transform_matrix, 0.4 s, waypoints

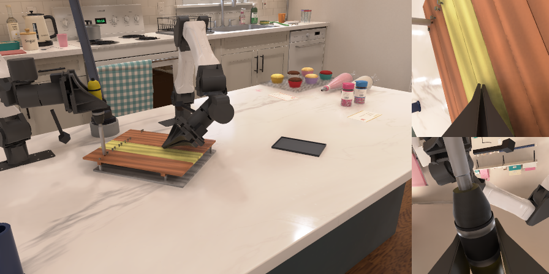R 283 -99 950, 35 94 2, -94 35 0, 32. L 353 45 814, -20 -76 -62, 16 60 -78, 2. Camera 1176 -420 1209, -75 55 -37, 60 80 -3
right matrix: 0.009 -0.936 0.351 0.283 0.023 0.351 0.936 -0.099 -1.000 0.000 0.025 0.950; gripper: 0.032
left matrix: -0.967 0.158 -0.199 0.353 0.254 0.600 -0.759 0.045 -0.001 -0.785 -0.620 0.814; gripper: 0.002

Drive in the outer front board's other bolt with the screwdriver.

right matrix: 0.008 -0.936 0.352 0.283 0.024 0.352 0.936 -0.099 -1.000 0.001 0.025 0.950; gripper: 0.022
left matrix: -0.967 0.158 -0.199 0.353 0.254 0.601 -0.758 0.045 0.000 -0.783 -0.622 0.814
